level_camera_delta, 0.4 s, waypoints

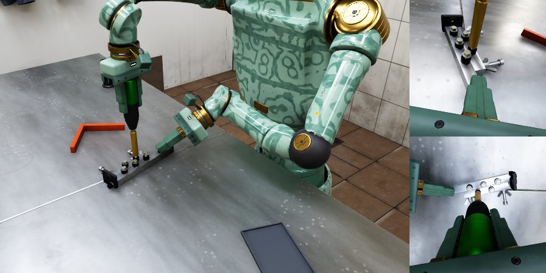R -178 429 869, 0 100 1, -61 1 -79, 36. L -117 579 915, -81 48 -33, -38 0 93, 0. Base. Camera 613, 0 51 86, 100 0 0

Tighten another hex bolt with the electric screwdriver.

R500506500501500500490 L500507500501500498500 B500500500
